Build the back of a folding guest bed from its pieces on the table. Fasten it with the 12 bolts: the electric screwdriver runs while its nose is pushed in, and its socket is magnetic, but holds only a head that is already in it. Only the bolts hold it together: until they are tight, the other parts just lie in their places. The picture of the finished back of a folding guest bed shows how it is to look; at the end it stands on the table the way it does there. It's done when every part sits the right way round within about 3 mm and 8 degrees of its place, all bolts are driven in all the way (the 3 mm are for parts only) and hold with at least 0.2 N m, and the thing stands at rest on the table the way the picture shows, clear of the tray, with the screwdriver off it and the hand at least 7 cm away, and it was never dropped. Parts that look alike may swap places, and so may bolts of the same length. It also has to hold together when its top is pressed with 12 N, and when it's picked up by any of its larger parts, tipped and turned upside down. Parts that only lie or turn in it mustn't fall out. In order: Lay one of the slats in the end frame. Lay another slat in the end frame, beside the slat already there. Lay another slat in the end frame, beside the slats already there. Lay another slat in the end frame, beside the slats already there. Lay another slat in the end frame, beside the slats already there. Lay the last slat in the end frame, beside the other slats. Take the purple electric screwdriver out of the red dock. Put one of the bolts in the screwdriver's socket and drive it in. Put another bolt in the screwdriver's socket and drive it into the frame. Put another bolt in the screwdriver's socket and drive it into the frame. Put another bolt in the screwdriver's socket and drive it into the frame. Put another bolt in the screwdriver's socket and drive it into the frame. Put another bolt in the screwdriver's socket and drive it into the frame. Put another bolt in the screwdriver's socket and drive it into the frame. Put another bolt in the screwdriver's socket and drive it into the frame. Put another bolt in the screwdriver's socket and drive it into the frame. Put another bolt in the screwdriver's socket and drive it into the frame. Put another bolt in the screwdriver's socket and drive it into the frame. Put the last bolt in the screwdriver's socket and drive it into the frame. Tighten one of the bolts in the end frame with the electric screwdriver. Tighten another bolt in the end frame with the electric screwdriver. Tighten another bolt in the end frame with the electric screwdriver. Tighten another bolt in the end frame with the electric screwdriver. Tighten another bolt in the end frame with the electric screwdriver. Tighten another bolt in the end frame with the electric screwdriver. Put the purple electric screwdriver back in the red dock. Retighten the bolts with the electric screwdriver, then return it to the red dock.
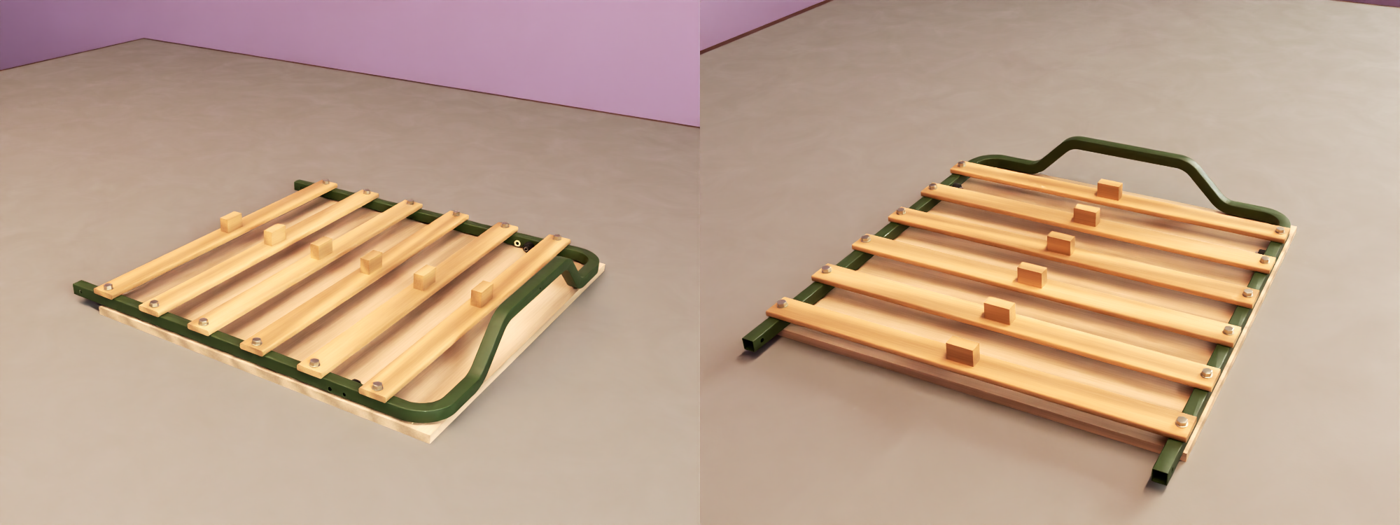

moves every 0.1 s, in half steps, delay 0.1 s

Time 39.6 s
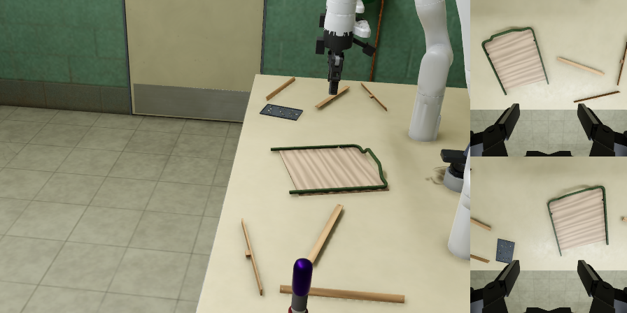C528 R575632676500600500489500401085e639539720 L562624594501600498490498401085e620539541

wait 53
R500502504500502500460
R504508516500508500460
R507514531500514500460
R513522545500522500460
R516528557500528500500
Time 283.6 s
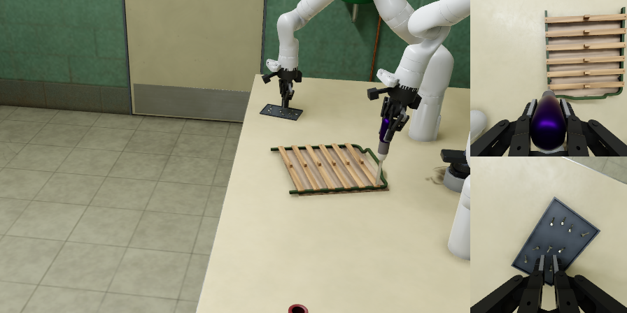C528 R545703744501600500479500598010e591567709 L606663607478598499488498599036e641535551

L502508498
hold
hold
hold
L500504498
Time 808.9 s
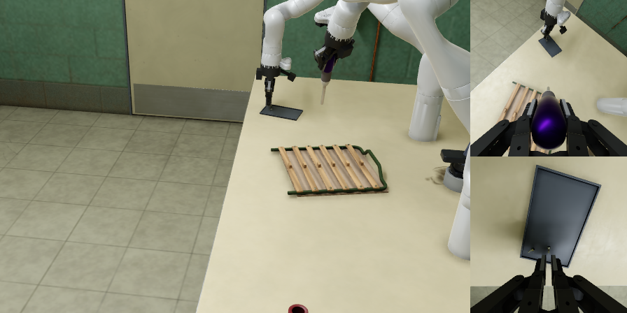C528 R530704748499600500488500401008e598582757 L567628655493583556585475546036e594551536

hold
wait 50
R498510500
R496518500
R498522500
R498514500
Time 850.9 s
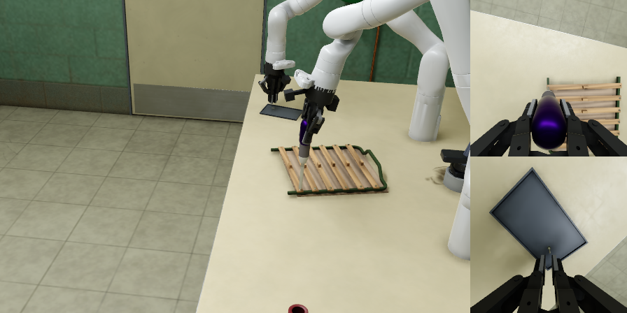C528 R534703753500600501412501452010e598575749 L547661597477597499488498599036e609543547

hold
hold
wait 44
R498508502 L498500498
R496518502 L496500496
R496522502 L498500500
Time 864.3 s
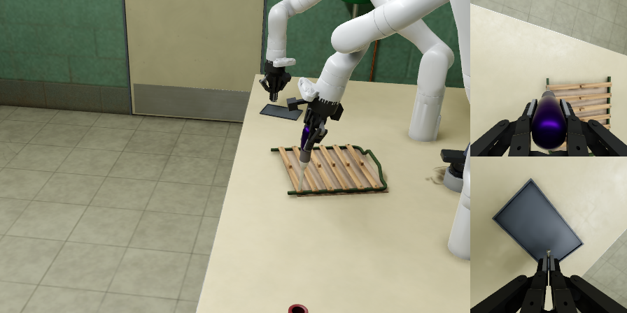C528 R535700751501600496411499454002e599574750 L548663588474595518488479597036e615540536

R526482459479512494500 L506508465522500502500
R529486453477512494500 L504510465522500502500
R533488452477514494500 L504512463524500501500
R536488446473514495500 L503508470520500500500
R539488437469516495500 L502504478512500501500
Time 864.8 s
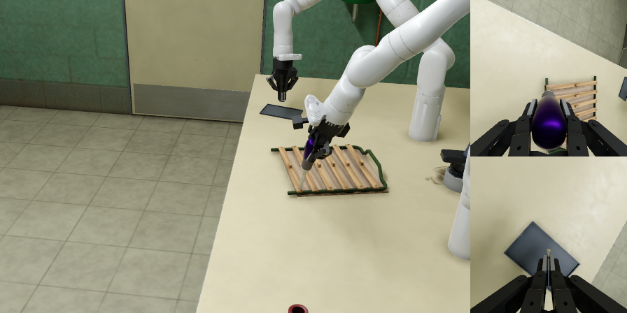C528 R542695738504597477406495465002e604572754 L549665579471587539489457589036e619541517

R543490437469518493500 L499498490506500499500
R543488435467518494500 L499492492
R543488437467518493500 L501482492
R543490437467518493500 L503474488
R543488433467518493500 L503466492
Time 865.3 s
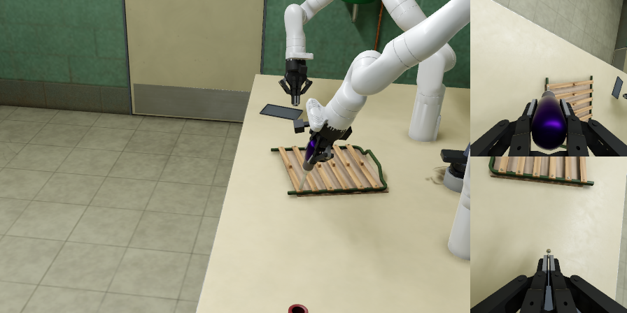C528 R554692721503586450402493483002e613572763 L550663575472586542489453588036e620543509

R543486435467518493500 L502458502
R543486435467518493500 L503454526
R543490437467520494500 L506460552e514488533
R540488439469518493500 L514470575498500498500
R536488444471516495500 L518476591498500498500
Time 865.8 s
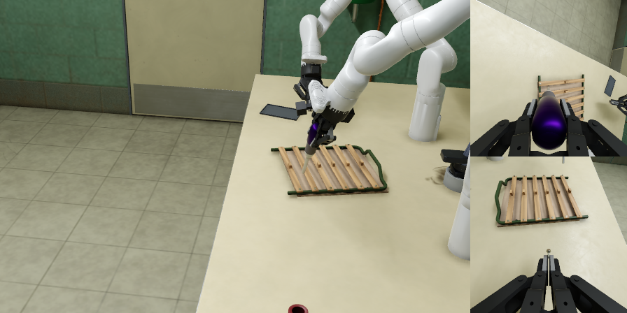C528 R565688703497568427400497502002e622576773 L551653582472586542489453588036e628540513

R530488457477512496500 L521476598498502498500
R521492472483508496500 L519474599498502498500
R512494483490506499500 L518474597498500498500
L516474595498500498500
R502500500498500500500 L518474595
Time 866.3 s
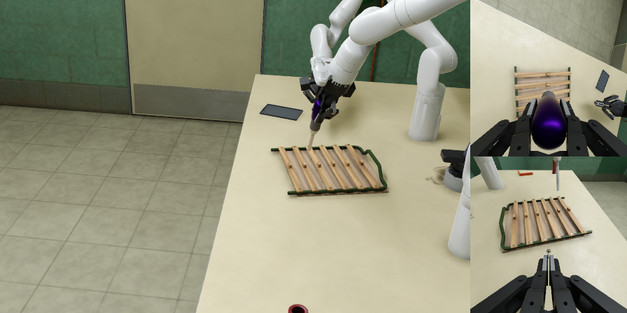C528 R571685694492556418401501510002e628582782 L556647608474588540488456589036e625538528

L518476595500500498500
L518476597498502496500
L517476597e459512547
L519478597498500498500
L520478596500500498500
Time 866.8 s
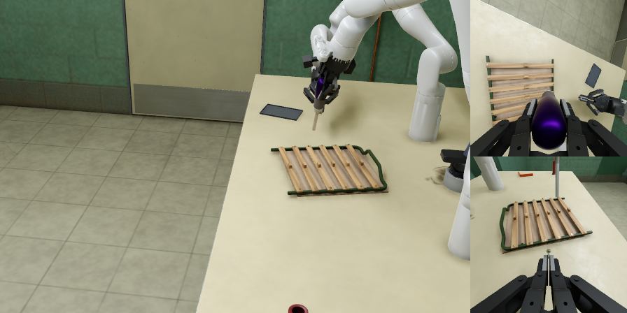C528 R571685694492556417401501510002e628582782 L560642631477590538488458590036e617540541

L520476596500500498500
L518476595498500498500
L516476595498502498500
L518478593
L517486583500500498500
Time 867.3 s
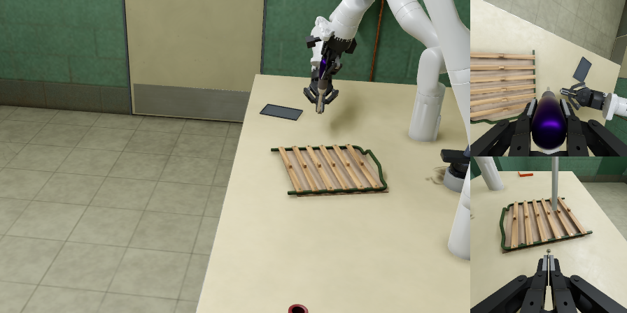C528 R571685694492556417401501510002e628582782 L566636659480591536487461591036e609545558

L515498569
L509512547500500500500e482522538
L505518528
L502514514
L500506504
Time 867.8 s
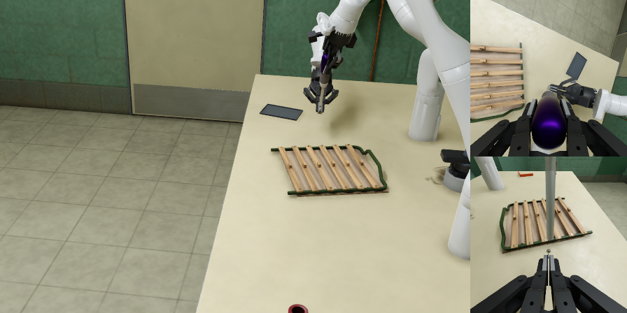C528 R571685694492556417401501510002e628582782 L568637673480592535487462592036e604551571

hold
hold
hold
hold
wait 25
L502506504
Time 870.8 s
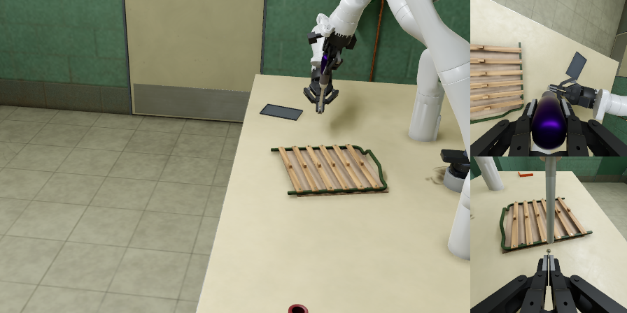C528 R571685694492556417401501510002e628582782 L569638673480591536487462591036e604551572

L505514508
L505516508
R500498500 L500508504
L500504502
hold
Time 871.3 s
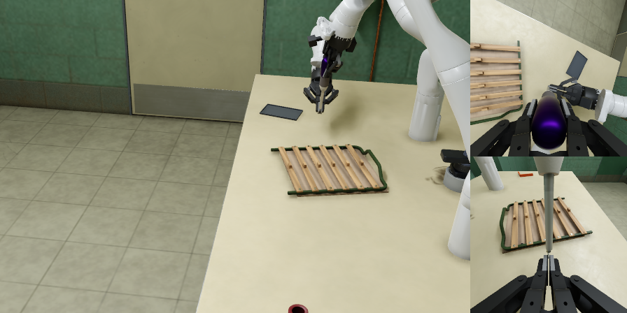C528 R571685694492556417401501510002e628582782 L569641675480591536487461591036e604552573

L502506500
R500498498 L502506500
L500506502
L500504504
hold
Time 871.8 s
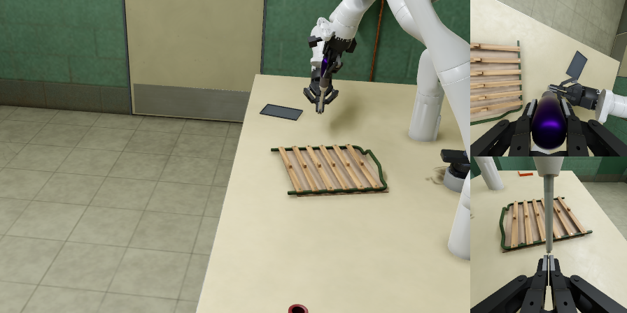C528 R571685694492556418401501510002e628582782 L569641675480591536487461591036e604551573

L500502502
L498502498
L498504496
L500504496
L502502498
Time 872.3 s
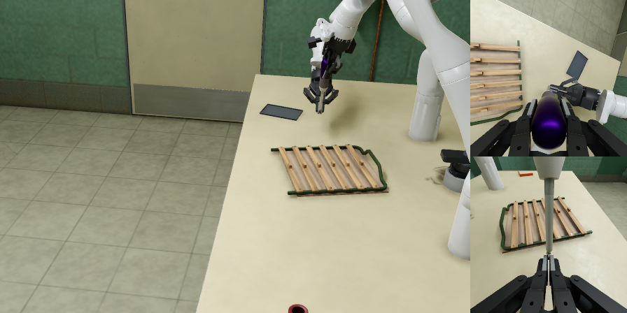C528 R571685694492556418401501510002e628582782 L569642675480591536487461591036e604552573

L504500500
R500500500 L504500502
L503498506
hold
L499496506
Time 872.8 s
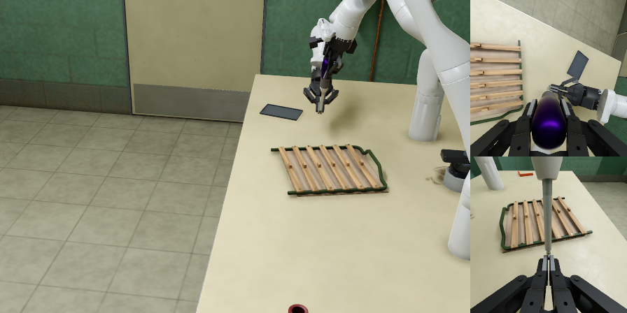C528 R571685694492556418401501510002e628582782 L569642675480591535487462592036e604551573

hold
L498498502
R500498500 L498500498
hold
L500500498
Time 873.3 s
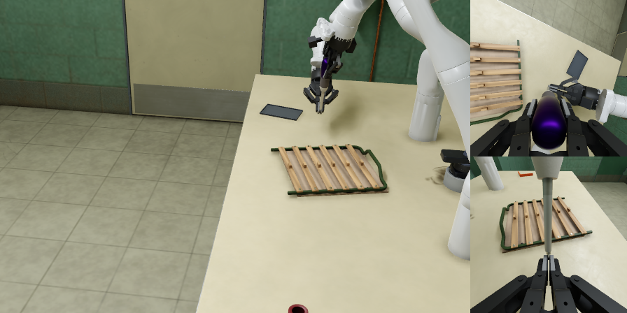C528 R571685694492556417401501510002e628582782 L569642675480591536487461591036e604552574

hold
hold
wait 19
L500496498
L500488496
R500500500 L499478494
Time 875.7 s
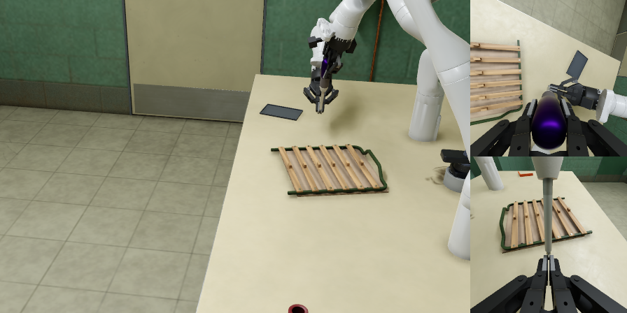C528 R571685694492556418401501510002e628582782 L569642675480591536487461591036e604552573

L497472494
R500500500 L499478492
R500500500
hold
hold
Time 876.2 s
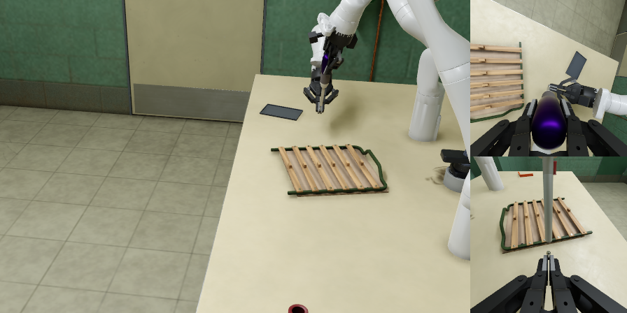C528 R571685694492556417401501510002e628582782 L569637673480591536487461591036e605550571

hold
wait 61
L500500502
L501506506
L501510510
L501510510
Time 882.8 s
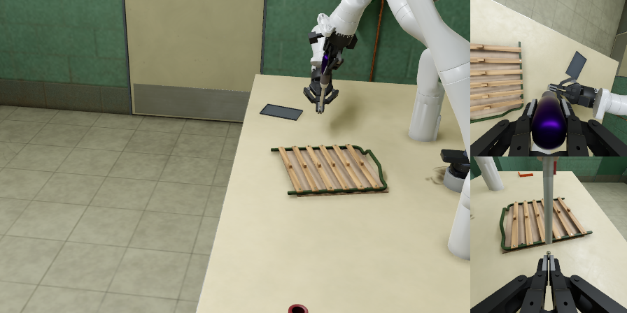C528 R571685694492556417401501510002e628582782 L569638674480591536487462591036e605551572

L501506508
L503506506
L500504504
L500504502
hold
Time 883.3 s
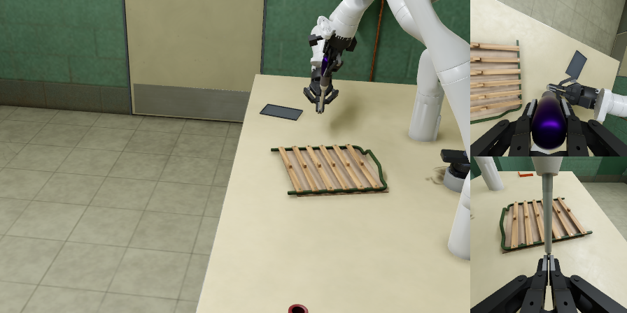C528 R571685694492556417401501510002e628582782 L569641676480591536487462591036e604552574

L500502502
hold
L500500502
L500498502
hold
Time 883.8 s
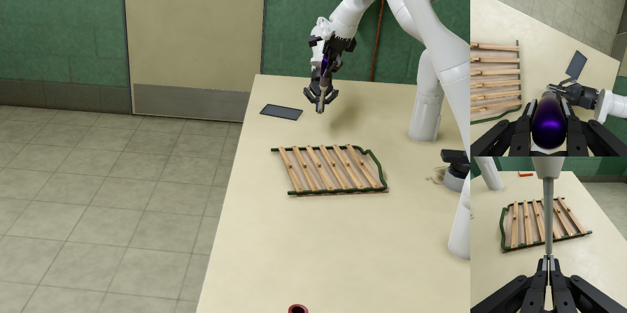C528 R571685694492556417401501510002e628582782 L569641676480591536487462591036e604552574

L498500500
L498500496
L500502496
L502500496
R500498500 L504500498
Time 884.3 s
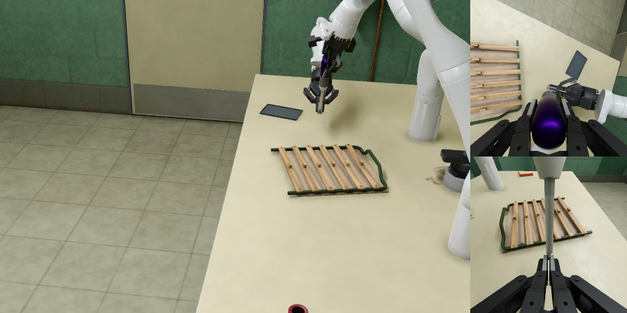C528 R571685694492556417401501510002e628582782 L569641676480591536487461591036e604552574

L506500499
L504498504
hold
L501498506
L498498504
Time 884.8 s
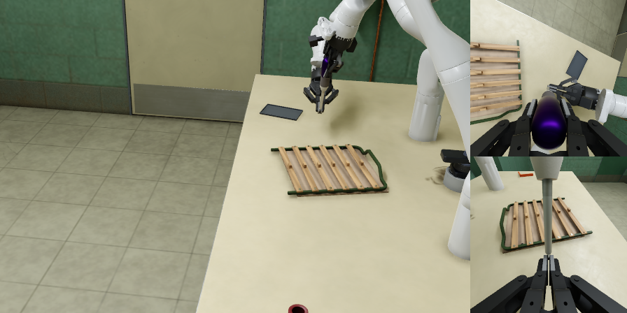C528 R571685694492556417401501510002e628582782 L570641676480591535487462591036e605552574

hold
L498500500
L500502500
hold
hold
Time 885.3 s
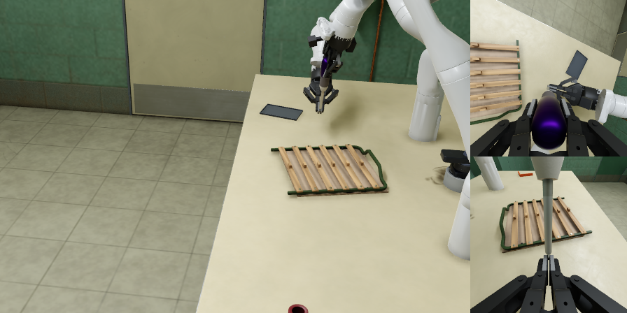C528 R571685694492556418401501510002e628582782 L569641676480591535487462591036e604552575

L500500500
hold
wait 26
L500500502500504502500
L500500500501516506500
L500502500503528510500
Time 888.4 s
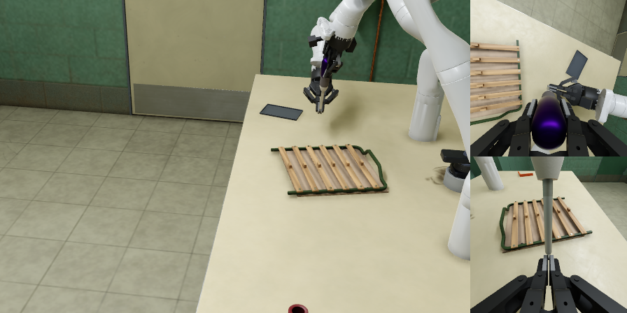C528 R571685694492556418401501510002e628582782 L569641676480591535488462592036e604552575

L500502500503532512500
L502500502501532512500
L502500502502532514500
L500498500503532512500
L498498500501532510500
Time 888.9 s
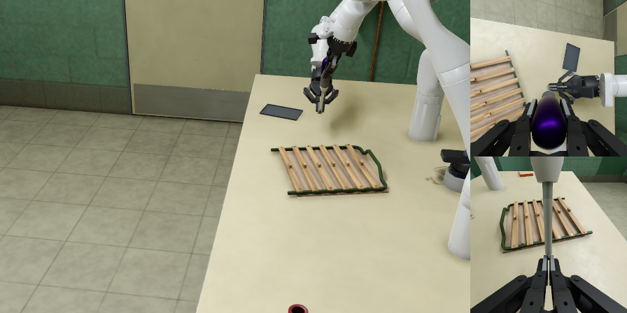C528 R571685694492556417401501510002e628582782 L570642676480589541515461591036e602551570

L500498500501532512500
L502498500502530514500e480506480
L500498500501530512500
L498498500501532510500
L498498498501532510500
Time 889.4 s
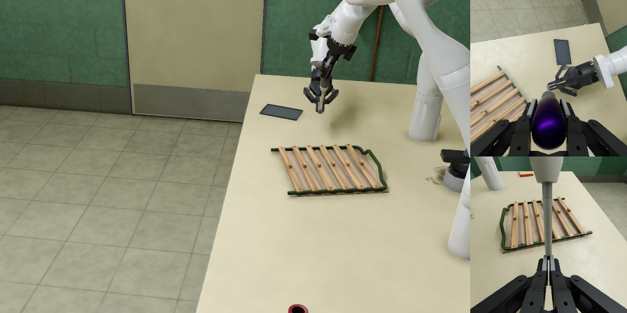C528 R571685694492556417401501510002e628582782 L570642676483586548548464580036e597552565

L502498500501532512500
L502498500501532512500
L500496500501532512500
L500496500501532512500
L500498500501532512500
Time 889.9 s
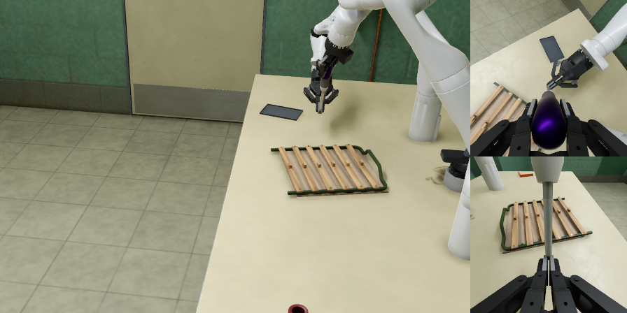C528 R571685694492556417401501510002e628582782 L570641677489584553573471561036e591555560

L500498500501526508500
L500498500500514504500
hold
hold
L500498500
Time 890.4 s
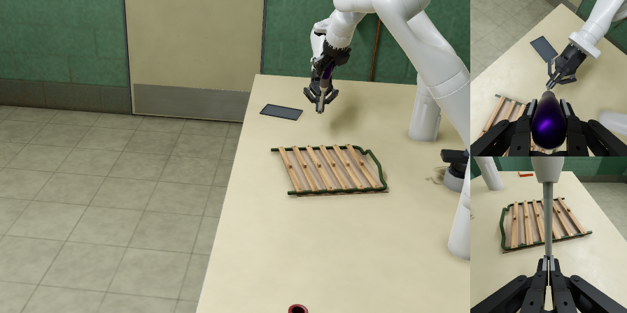C528 R571685694492556417401501510002e628582782 L570642677493583556585476547036e587558557

hold
hold
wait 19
R500502500500500500509
hold
hold
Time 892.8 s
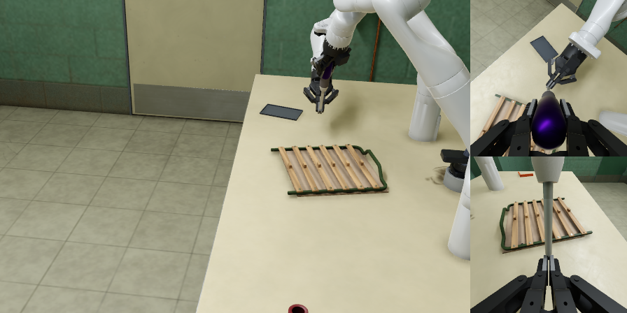C528 R571685694492556417401501510002e628582782 L570642677493583555585476547036e587558558

hold
hold
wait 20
R500498500
R501492508e501488492 L499486494
R500484520 L499472488
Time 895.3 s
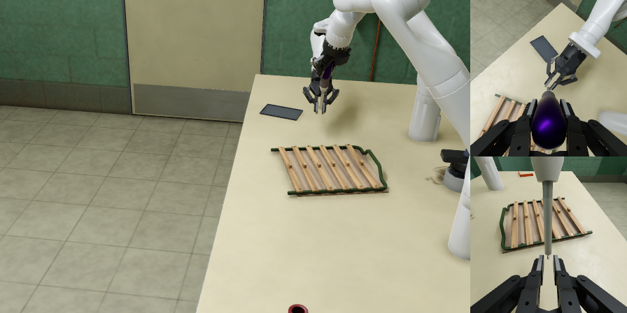C528 R571685694492556417401501510015e628582782 L570641677493583555585476547036e587558558

R499470530 L486470483496500500500
R504456536 L474484481490500499500
R506438536 L447508478484500502500
R508426533 L429528476478500502500
R503418532 L417542473472500503500
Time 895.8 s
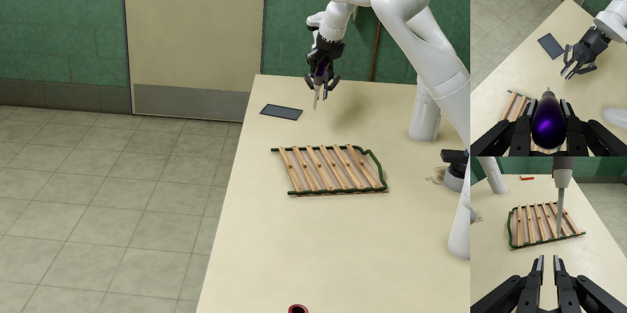C528 R572673702492556418401501510015e634575779 L562639672493588547585481549036e586558558

R501416528 L411544473470500503500
R501424524 L415544475472500503500e466554558
R500438522 L423544476476500503500
R500456516 L444544482482500504500
R499468508 L467544490488500503500
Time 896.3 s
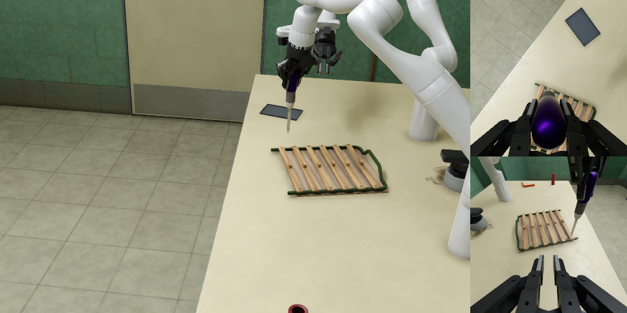C528 R572655709492556418401501511015e644563772 L542649665492596526586494551036e578571572

R500484504 L488538497
L496532498
L498516498
L500506496
hold
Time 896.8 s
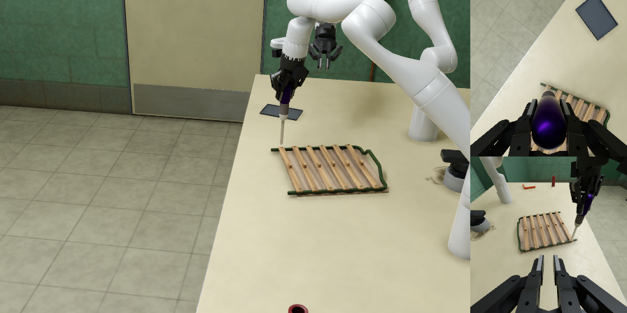C528 R572651710492556417401501510015e645562771 L537659664490597521586498551036e575576575

hold
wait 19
L500500500
L500502498
L500504498
L500504498
